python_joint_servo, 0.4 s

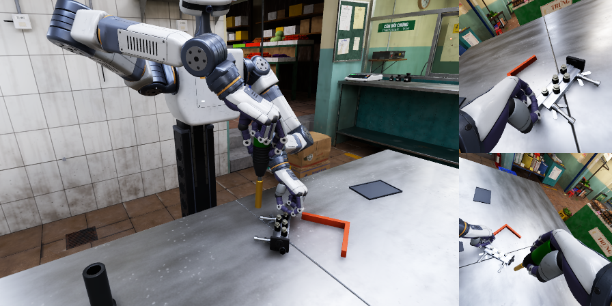R joints 122 41 -125 91 -55 42 173, 599 -147 279, -8 8 -99, 72 69 -1, 27, tips 15 26 124, 24 67 125, 6 71 125, -10 43 56, -22 42 51. L joints 32 18 -58 106 3 -85 83, 524 13 13, 10 -26 -96, -95 -31 -1, 0, tips 18 -42 103, 20 -52 105, 7 -45 63, -10 -43 56, -22 -41 51. Torso joints 657. Camera 1041 -486 474, -81 48 -35, 51 86 -2
right.servo_j([2.134, 0.715, -2.189, 1.596, -0.957, 0.733, 3.014])
right.gripper.move(0.027)
right.move_thumb(0.015, 0.026, 0.124)
right.move_index(0.024, 0.067, 0.125)
right.move_middle(0.006, 0.071, 0.125)
right.move_ring(-0.010, 0.043, 0.056)
right.move_little(-0.022, 0.042, 0.051)
left.servo_j([0.555, 0.322, -1.013, 1.842, 0.049, -1.479, 1.457])
left.gripper.move(0.000)
left.move_thumb(0.018, -0.042, 0.103)
left.move_index(0.020, -0.052, 0.105)
left.move_middle(0.007, -0.045, 0.063)
left.move_ring(-0.010, -0.043, 0.056)
left.move_little(-0.022, -0.041, 0.051)
torso.move(0.657)

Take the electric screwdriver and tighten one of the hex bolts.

right.servo_j([2.104, 0.507, -2.303, 1.541, -0.834, 0.561, 3.010])
right.gripper.move(0.013)
right.move_thumb(0.017, 0.051, 0.116)
right.move_index(0.022, 0.056, 0.122)
right.move_middle(0.006, 0.057, 0.120)
right.move_ring(-0.010, 0.044, 0.055)
right.move_little(-0.021, 0.041, 0.052)
left.servo_j([0.545, 0.320, -1.022, 1.808, 0.046, -1.455, 1.460])
left.move_thumb(0.018, -0.046, 0.103)
left.move_index(0.020, -0.047, 0.105)
left.move_little(-0.021, -0.041, 0.051)
